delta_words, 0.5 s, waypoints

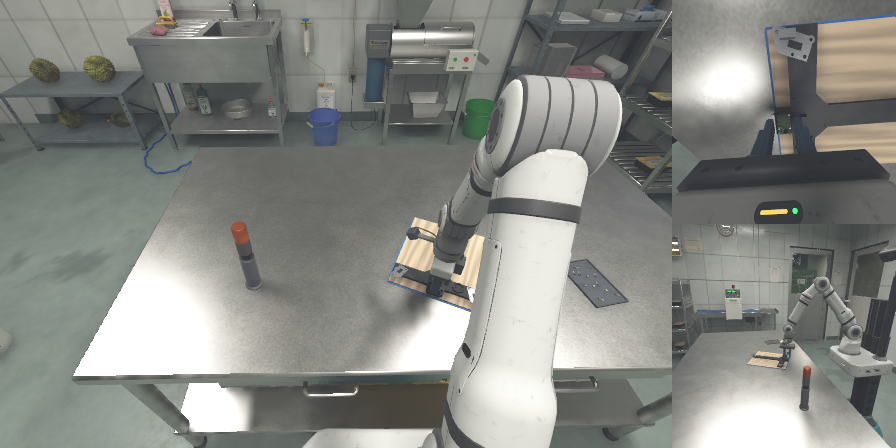R 259 688 502, 0 100 0, 42 0 91, 27. Base. Head 0 43. Camera 731, 0 69 73, 100 0 0

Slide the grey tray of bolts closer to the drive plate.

R right 57 up 31 away 4 cw 7 open 49 B500500500
